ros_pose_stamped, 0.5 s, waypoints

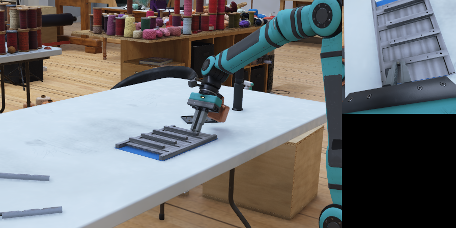R 649 -98 38, 2 52 -85, 100 -5 -1, 10. Base. Camera -322 1526 572, 54 -81 -25, -83 -56 2
pose: {position: {x: 0.6488, y: -0.0984, z: 0.0381}, orientation: {x: -0.700, y: -0.661, z: -0.192, w: 0.190}}
gripper: {position: 0.0100}
base: {forward: 0.0000, left: 0.0000, turn_left: 0.000}

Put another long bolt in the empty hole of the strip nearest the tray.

pose: {position: {x: 0.6488, y: -0.0985, z: 0.0499}, orientation: {x: -0.700, y: -0.661, z: -0.192, w: 0.190}}
gripper: {position: 0.0140}
